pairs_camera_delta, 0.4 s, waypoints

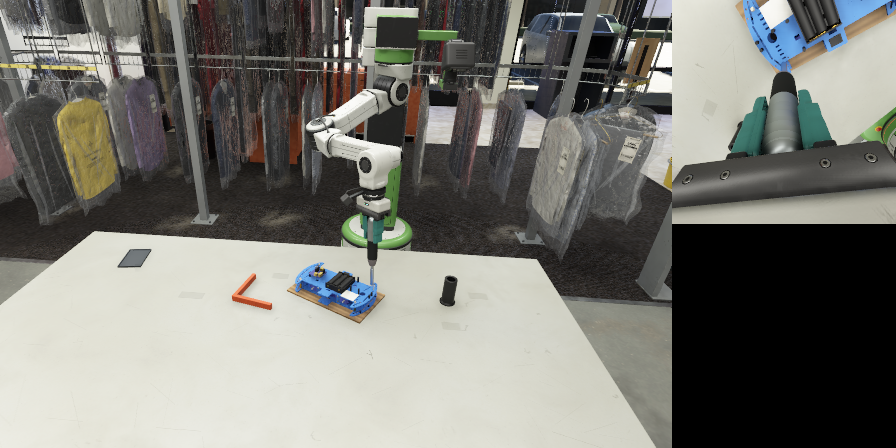R 109 36 1223, 2 91 40, -60 -31 74, 32. Base. Camera 810, 2 -89 -46

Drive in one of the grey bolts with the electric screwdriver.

position x=+0 y=+4 z=+3 rotation rx=+0.3 ry=+0.0 rz=+0.1 grip=-32
